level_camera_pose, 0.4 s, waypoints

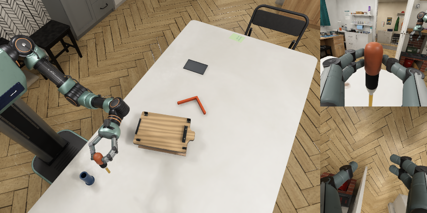R -878 825 -233, 1 100 1, 98 -1 -19, 62, tips 0 -40 146, 12 39 147, -12 38 146. L -271 763 285, -22 -1 -98, -97 -2 22, 27, tips 0 22 145, 12 -22 146, -12 -23 146. Base. Camera 1088, -4 83 56, 100 5 0
R281706192501600501598499481062t500500500i500500500m500500500 L432691321478499402403498522027t500500500i500500500m500500500 B500500500

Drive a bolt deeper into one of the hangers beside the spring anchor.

Ri500501500m500501500 L433691321478499403403498522012t500467483i500527489m500527488 B557579501
